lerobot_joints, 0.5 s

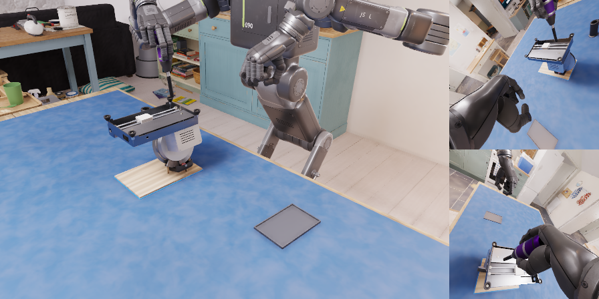R joints 65 24 -41 102 77 -84 -2, 458 -11 355, -1 17 -98, 41 90 16, 28, tips 14 27 124, 24 71 125, 7 70 125, -10 43 56, -22 41 51. L joints 69 80 -55 121 90 -67 6, 401 297 322, 0 0 -100, -82 57 0, 3, tips 18 -33 106, 18 -60 108, 7 -43 74, -10 -40 66, -22 -39 59. Torso joints 342. Base. Camera 1058 834 621, -62 -62 -49, -71 70 0
{"right_j1.pos": 64.8, "right_j2.pos": 24.0, "right_j3.pos": -41.3, "right_j4.pos": 102.3, "right_j5.pos": 76.7, "right_j6.pos": -83.5, "right_j7.pos": -1.7, "right_grip.pos": 29, "right_thumb_x.pos": 14.4, "right_thumb_y.pos": 27.5, "right_thumb_z.pos": 124.0, "right_index_x.pos": 24.4, "right_index_y.pos": 70.7, "right_index_z.pos": 125.1, "right_middle_x.pos": 6.5, "right_middle_y.pos": 70.3, "right_middle_z.pos": 124.6, "right_ring_x.pos": -10.1, "right_ring_y.pos": 42.9, "right_ring_z.pos": 55.8, "right_little_x.pos": -21.7, "right_little_y.pos": 41.3, "right_little_z.pos": 51.1, "left_j1.pos": 69.0, "left_j2.pos": 79.8, "left_j3.pos": -55.0, "left_j4.pos": 120.9, "left_j5.pos": 90.2, "left_j6.pos": -66.7, "left_j7.pos": 5.7, "left_grip.pos": 4, "left_thumb_x.pos": 17.5, "left_thumb_y.pos": -33.4, "left_thumb_z.pos": 106.3, "left_index_x.pos": 18.2, "left_index_y.pos": -60.5, "left_index_z.pos": 107.9, "left_middle_x.pos": 6.6, "left_middle_y.pos": -43.2, "left_middle_z.pos": 73.7, "left_ring_x.pos": -10.0, "left_ring_y.pos": -40.3, "left_ring_z.pos": 66.2, "left_little_x.pos": -21.6, "left_little_y.pos": -39.3, "left_little_z.pos": 59.5, "t1.pos": 342.3, "forward.pos": 0.0, "left.pos": 0.0, "turn_left.pos": 0.0}

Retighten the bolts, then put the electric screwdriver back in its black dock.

{"right_j1.pos": 68.6, "right_j2.pos": 18.9, "right_j3.pos": -40.2, "right_j4.pos": 89.5, "right_j5.pos": 69.5, "right_j6.pos": -76.9, "right_j7.pos": 3.6, "right_grip.pos": 13, "right_thumb_x.pos": 17.9, "right_thumb_y.pos": 60.6, "right_thumb_z.pos": 110.9, "right_index_x.pos": 22.0, "right_index_y.pos": 56.6, "right_index_z.pos": 121.3, "right_middle_x.pos": 6.1, "right_middle_y.pos": 52.6, "right_middle_z.pos": 117.8, "right_ring_x.pos": -10.2, "right_ring_y.pos": 43.0, "right_ring_z.pos": 55.4, "right_little_x.pos": -21.3, "right_little_y.pos": 41.3, "right_little_z.pos": 52.1, "left_j1.pos": 68.9, "left_j2.pos": 79.9, "left_j3.pos": -55.0, "left_j4.pos": 120.9, "left_j5.pos": 90.3, "left_j6.pos": -66.6, "left_j7.pos": 5.6, "left_grip.pos": 4, "left_thumb_x.pos": 17.3, "left_thumb_y.pos": -33.3, "left_thumb_z.pos": 106.7, "left_index_x.pos": 18.3, "left_index_y.pos": -60.0, "left_index_z.pos": 107.8, "left_middle_x.pos": 5.8, "left_middle_y.pos": -43.5, "left_middle_z.pos": 73.6, "left_ring_x.pos": -10.1, "left_ring_y.pos": -39.9, "left_ring_z.pos": 65.4, "left_little_x.pos": -21.5, "left_little_y.pos": -39.5, "left_little_z.pos": 59.9, "t1.pos": 342.4, "forward.pos": 0.0, "left.pos": -0.2, "turn_left.pos": 0.0}
